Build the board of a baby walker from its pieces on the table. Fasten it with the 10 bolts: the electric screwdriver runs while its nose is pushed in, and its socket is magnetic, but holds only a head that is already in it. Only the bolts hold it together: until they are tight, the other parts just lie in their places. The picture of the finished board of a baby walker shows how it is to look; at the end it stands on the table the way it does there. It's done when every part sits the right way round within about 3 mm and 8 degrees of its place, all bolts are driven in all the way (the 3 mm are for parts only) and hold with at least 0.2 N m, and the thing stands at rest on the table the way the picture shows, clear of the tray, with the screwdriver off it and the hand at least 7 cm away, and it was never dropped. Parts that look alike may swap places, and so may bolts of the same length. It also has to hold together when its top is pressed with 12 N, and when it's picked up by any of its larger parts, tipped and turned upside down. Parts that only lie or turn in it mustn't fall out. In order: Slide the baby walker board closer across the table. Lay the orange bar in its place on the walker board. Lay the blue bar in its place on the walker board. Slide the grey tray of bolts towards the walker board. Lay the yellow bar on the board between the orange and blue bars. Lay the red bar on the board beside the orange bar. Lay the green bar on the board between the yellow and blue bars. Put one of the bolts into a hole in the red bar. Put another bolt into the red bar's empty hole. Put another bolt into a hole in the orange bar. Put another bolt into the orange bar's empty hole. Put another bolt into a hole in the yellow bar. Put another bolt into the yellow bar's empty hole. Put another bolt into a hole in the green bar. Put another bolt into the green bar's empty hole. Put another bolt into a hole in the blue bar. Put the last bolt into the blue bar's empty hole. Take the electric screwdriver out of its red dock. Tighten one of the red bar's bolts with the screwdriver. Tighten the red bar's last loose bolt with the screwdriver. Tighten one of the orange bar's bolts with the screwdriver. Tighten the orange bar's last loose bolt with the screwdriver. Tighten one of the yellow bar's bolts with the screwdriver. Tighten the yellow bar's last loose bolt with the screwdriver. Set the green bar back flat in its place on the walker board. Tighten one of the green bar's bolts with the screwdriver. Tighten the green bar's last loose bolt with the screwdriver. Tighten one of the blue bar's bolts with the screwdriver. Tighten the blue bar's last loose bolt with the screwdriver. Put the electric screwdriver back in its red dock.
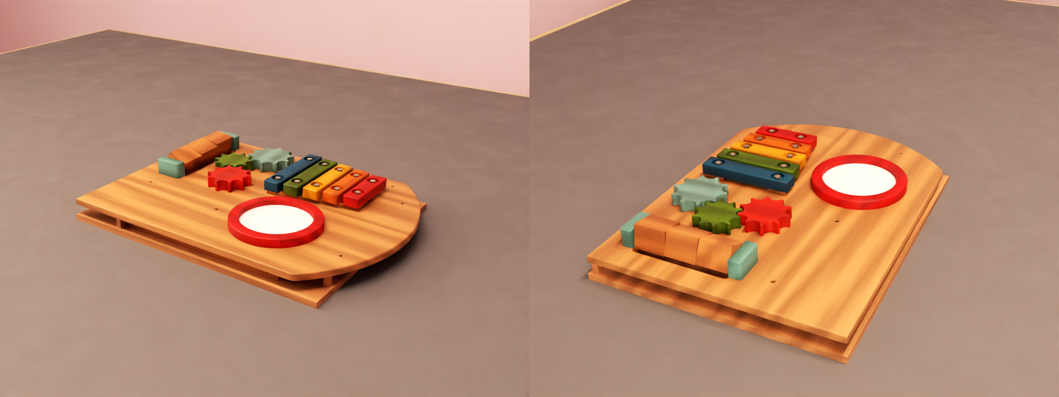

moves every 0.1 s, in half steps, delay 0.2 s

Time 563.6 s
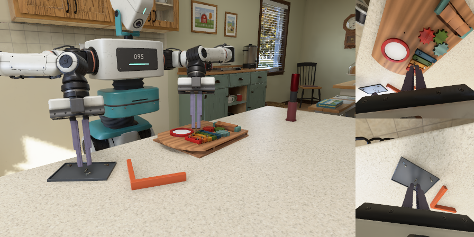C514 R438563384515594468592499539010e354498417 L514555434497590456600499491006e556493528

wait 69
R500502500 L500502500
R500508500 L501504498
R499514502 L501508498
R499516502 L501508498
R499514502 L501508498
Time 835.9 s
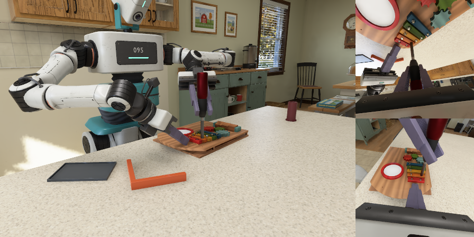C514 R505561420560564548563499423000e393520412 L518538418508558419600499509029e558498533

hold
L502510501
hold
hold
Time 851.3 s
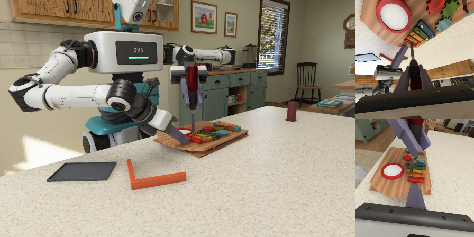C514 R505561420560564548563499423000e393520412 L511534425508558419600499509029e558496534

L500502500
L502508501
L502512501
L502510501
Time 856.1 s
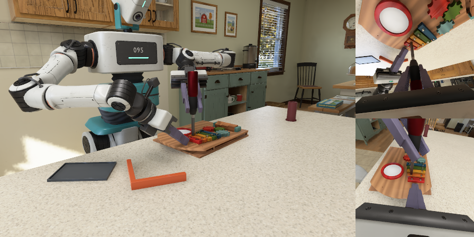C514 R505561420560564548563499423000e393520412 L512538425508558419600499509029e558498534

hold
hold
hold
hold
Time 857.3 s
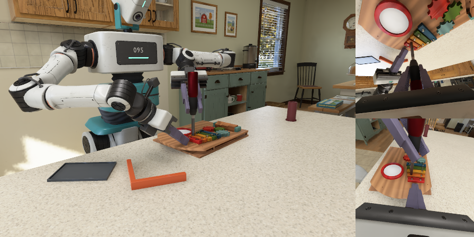C514 R504561420560564548563499423000e393520412 L511538425508558419600499509029e558499534

hold
L500512497
hold
hold
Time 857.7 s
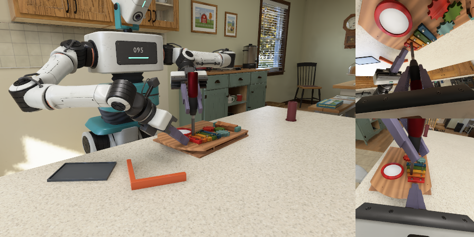C514 R504561420560564548563499423000e393520412 L511538425508559419600499509029e558499534

hold
hold
hold
hold
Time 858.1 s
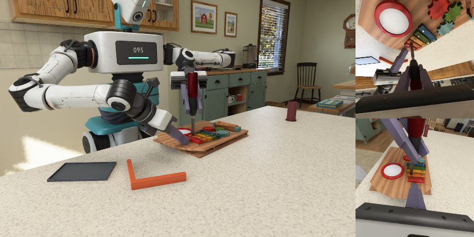C514 R504561420560564548563499423000e393520412 L511539425508559419600499509029e558499534

hold
hold
hold
hold
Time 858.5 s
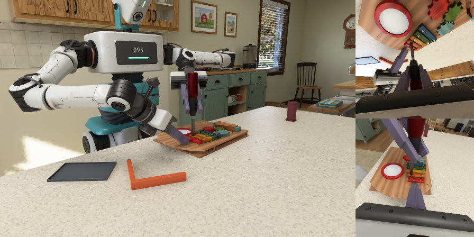C514 R504561420560564548563499423000e393520412 L511539425508559419600499509029e558499534

hold
hold
L500510500
hold
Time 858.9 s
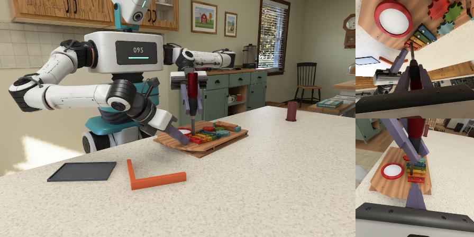C514 R504561420560564548563499423000e393520412 L511539425508559419600499509029e558499534

hold
L498510499
hold
hold
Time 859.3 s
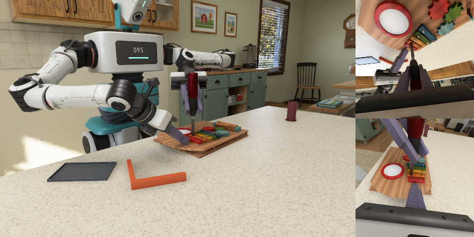C514 R505561420560564548563499423000e393520412 L511539425508558419600499509029e558499534

L500510500
hold
hold
hold
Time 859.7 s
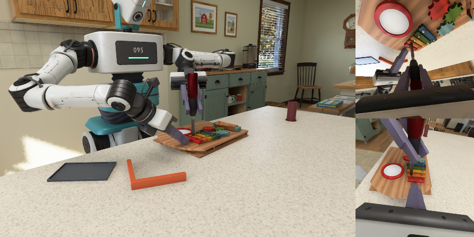C514 R505561420560564548563499423000e393520412 L511539425508558419600499509029e558499534

L501510498
hold
hold
hold
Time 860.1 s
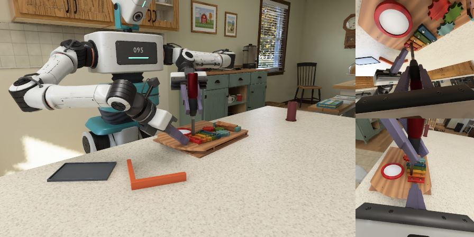C514 R505561420560564548563499423000e393520412 L512539425508558419600499509029e558499534

hold
hold
hold
hold
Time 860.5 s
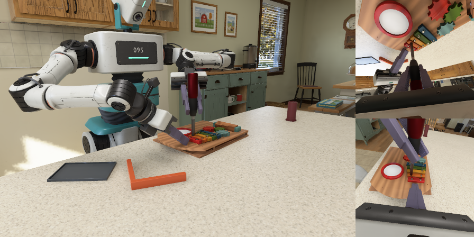C514 R505561420560564548563499423000e393520412 L512539425508558419600499509029e558499534

hold
L501504498
L501496498
L501484498
L501472498
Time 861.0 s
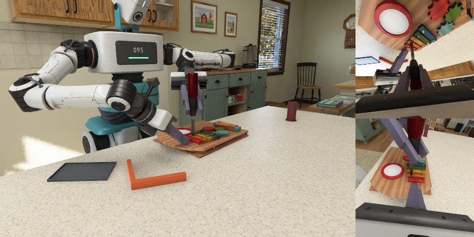C514 R505561420560564548563499423000e393520412 L512538425508559419600499509029e558499534

L512466495
L529484491
L542494486
L543498482
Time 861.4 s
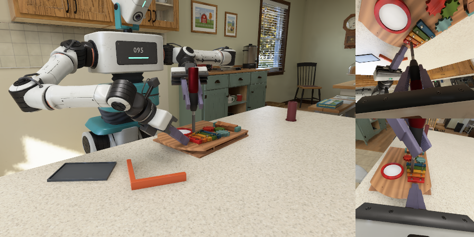C514 R505561420560564548563499423000e393520412 L514534424508558419600499509029e559496535

L533498484
L522498490
L512498495
hold
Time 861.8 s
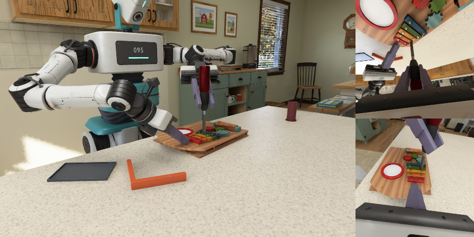C514 R505561420560564548563499423000e393520412 L522534421508559419600499509029e560495537

hold
hold
hold
hold
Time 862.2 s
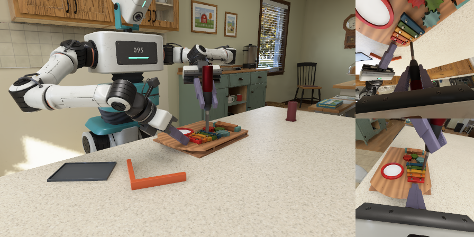C514 R505561420560564548563499423000e393520412 L523533421508558419600499509029e560495538

hold
hold
hold
hold
hold
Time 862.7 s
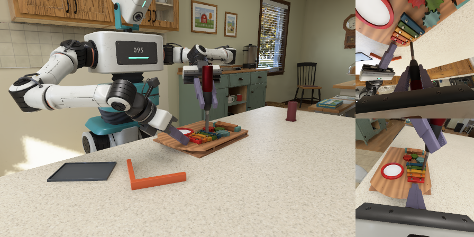C514 R505561420560564548563499423000e393520412 L523533421508558419600499509029e560495538

hold
hold
hold
hold
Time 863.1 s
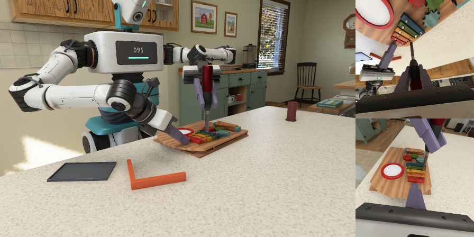C514 R505561420560564548563499423000e393520412 L523533421508558419600499509029e560495538

hold
hold
hold
hold
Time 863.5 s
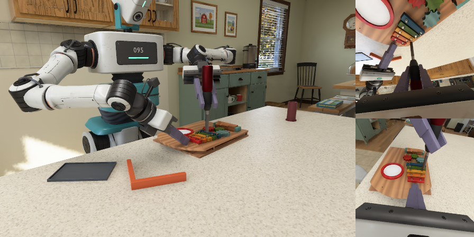C514 R505561420560564548563499423000e393520412 L523533421508558419600499509029e560495538

hold
hold
hold
hold
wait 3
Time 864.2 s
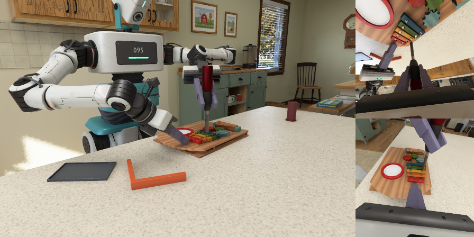C514 R505561420560564548563499423000e393520412 L523533421508558419600499509029e560495538

hold
hold
hold
hold
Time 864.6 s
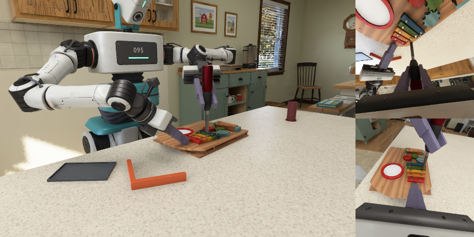C514 R505561420560564548563499423000e393520412 L523533421508558419600499509029e560495538

hold
hold
hold
hold
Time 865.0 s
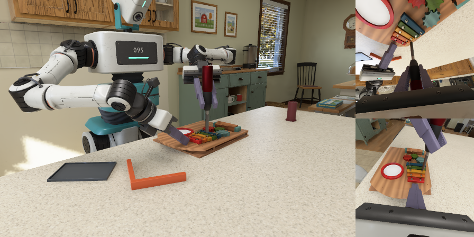C514 R505561420560564548563499423000e393520412 L523533421508558419600499509029e560495538

hold
hold
hold
hold
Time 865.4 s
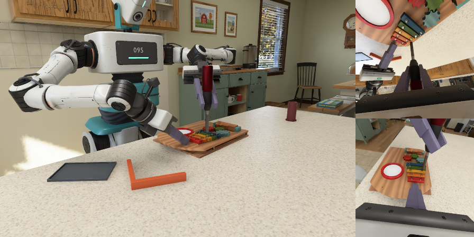C514 R505561420560564548563499423000e393520412 L523533421508558419600499509029e560495538

hold
hold
hold
hold
hold
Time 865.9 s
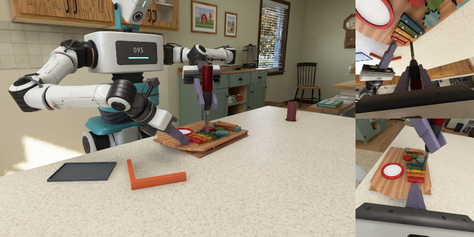C514 R505561420560564548563499423000e393520412 L523533421508558419600499509029e560495538

hold
hold
hold
hold
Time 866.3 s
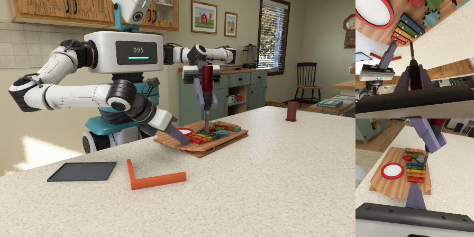C514 R505561420560564548563499423000e393520412 L523533421508558419600499509029e560495538

hold
hold
hold
hold
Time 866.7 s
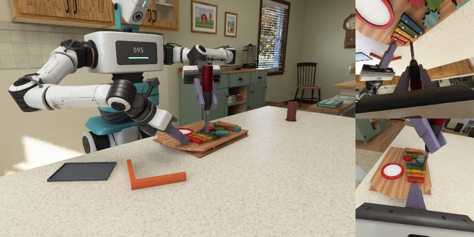C514 R505561420560564548563499423000e393520412 L523533421508558419600499509029e560495538

hold
hold
hold
hold
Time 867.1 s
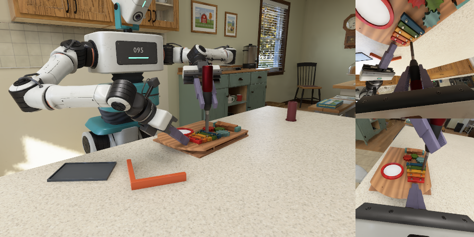C514 R505561420560564548563499423000e393520412 L523533421508558419600499509029e560495538

hold
hold
hold
hold
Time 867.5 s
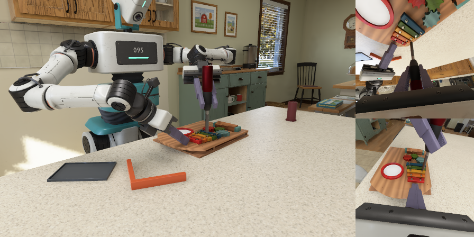C514 R505561420560564548563499423000e393520412 L523533421508558419600499509029e560495538

hold
hold
hold
hold
hold
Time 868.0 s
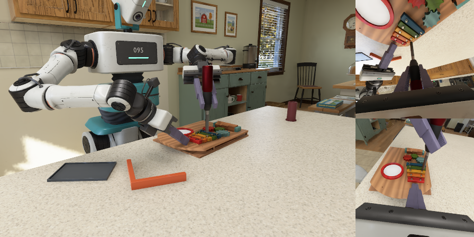C514 R505561420560564548563499423000e393520412 L523533421508558419600499509029e560495538

hold
hold
hold
hold
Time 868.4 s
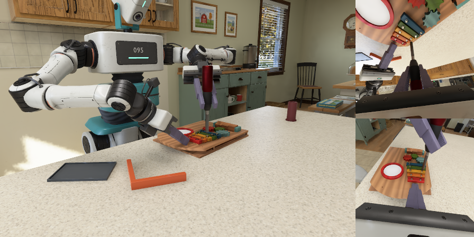C514 R505561420560564548563499423000e393520412 L523533421508558419600499509029e560495538

hold
hold
hold
hold
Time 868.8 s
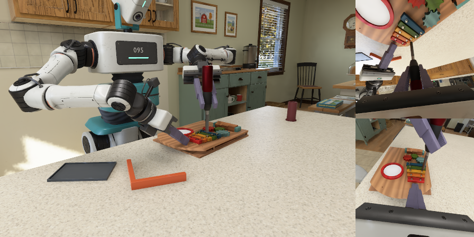C514 R505561420560564548563499423000e393520412 L523533421508558419600499509029e560495538

hold
hold
hold
hold
hold
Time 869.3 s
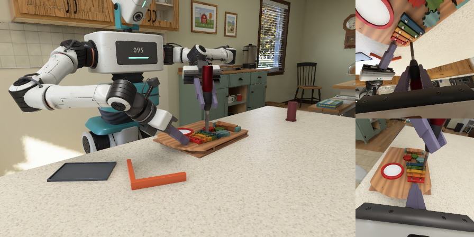C514 R505561420560564548563499423000e393520412 L523533421508558419600499509029e560495538

hold
hold
hold
hold
hold
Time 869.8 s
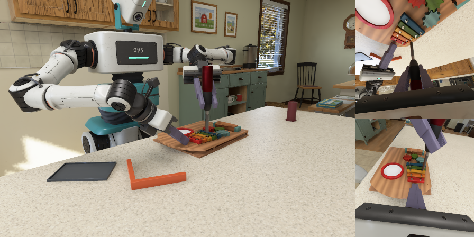C514 R505561420560564548563499423000e393520412 L523533421508558419600499509029e560495538

hold
hold
hold
hold
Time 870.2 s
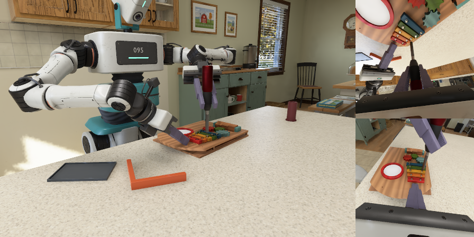C514 R505561420560564548563499423000e393520412 L523533421508558419600499509029e560495538

hold
hold
hold
hold
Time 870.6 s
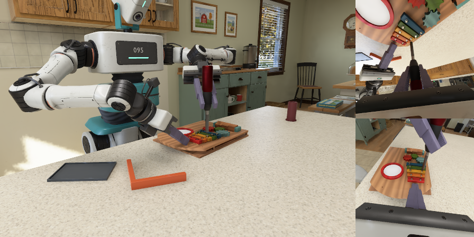C514 R505561420560564548563499423000e393520412 L523533421508558419600499509029e560495538

hold
hold
hold
hold
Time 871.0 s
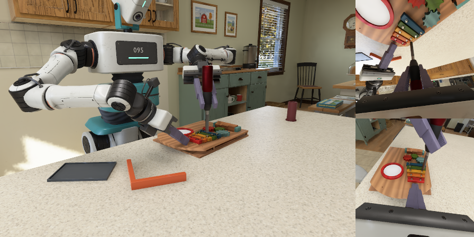C514 R505561420560564548563499423000e393520412 L523533421508558419600499509029e560495538

hold
hold
hold
hold
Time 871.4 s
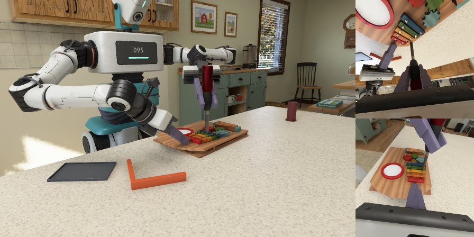C514 R505561420560564548563499423000e393520412 L523533421508558419600499509029e560495538

hold
hold
hold
hold
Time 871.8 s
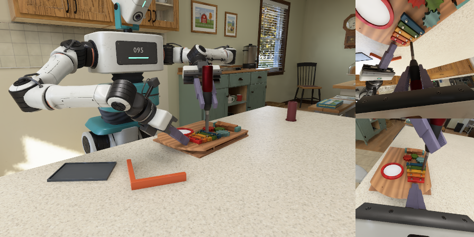C514 R505561420560564548563499423000e393520412 L523533421508558419600499509029e560495538

hold
hold
hold
hold
hold
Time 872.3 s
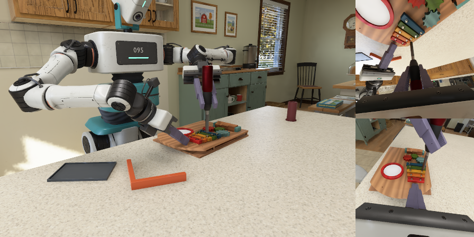C514 R505561420560564548563499423000e393520412 L523533421508558419600499509029e560495538

L502502501
L502508504
L502512504
L500510503
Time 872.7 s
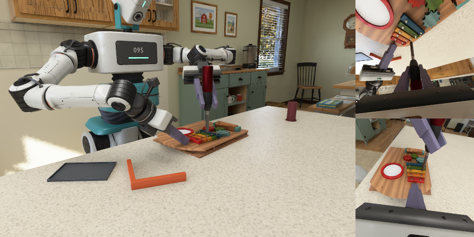C514 R505561420560564548563499423000e393520412 L523534421508558419600499509029e560495538

L502508501
L500506500
L500504500
L500502500
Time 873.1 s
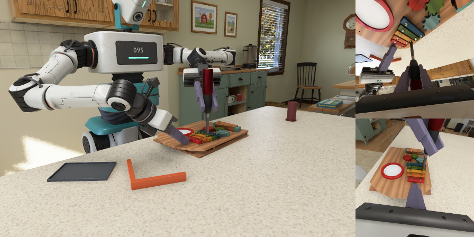C514 R505561420560564548563499423000e393520412 L523536421508558419600499509029e560497538

L500502500
hold
L498502499
L500502497
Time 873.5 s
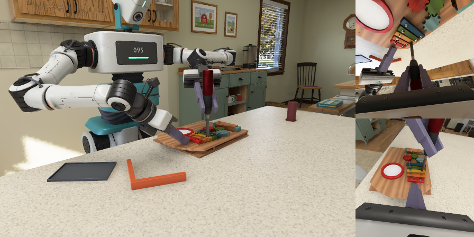C514 R505561420560564548563499423000e393520412 L523537421508558419600499509029e560497538

L500504497
L501504498
L501506498
hold
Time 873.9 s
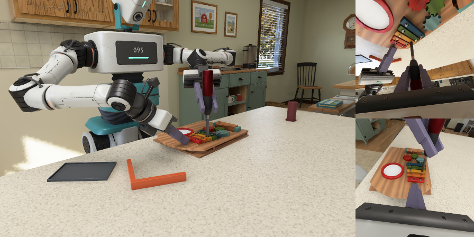C514 R505561420560564548563499423000e393520412 L523537421508558419600499509029e560497538

hold
L501508498
hold
L500506497
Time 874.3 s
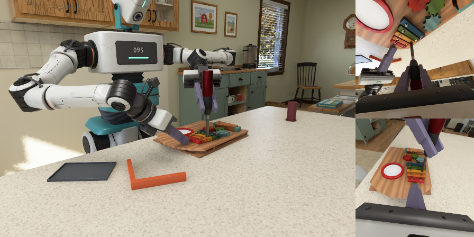C514 R505561420560564548563499423000e393520412 L523537421508559419600499509029e560497538

L500502497
L500498497
L500496500
L500494500
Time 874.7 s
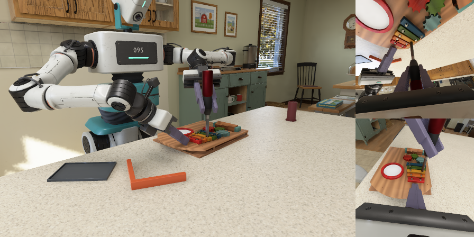C514 R505561420560564548563499423000e393520412 L523537421508559420600499509029e560497538

hold
L501498498
L503502500
L502506501
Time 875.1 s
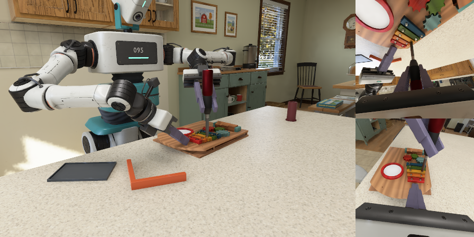C514 R505561420560564548563499423000e393520412 L523537421508558419600499509029e560497538

hold
L500508500
hold
L500510500
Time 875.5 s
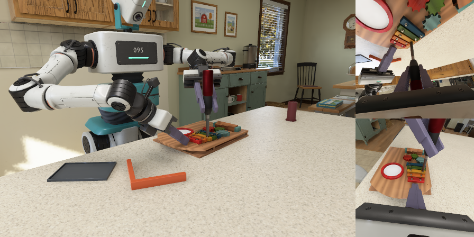C514 R505561420560564548563499423000e393520412 L523537421508558419600499509029e560497538

hold
hold
hold
hold
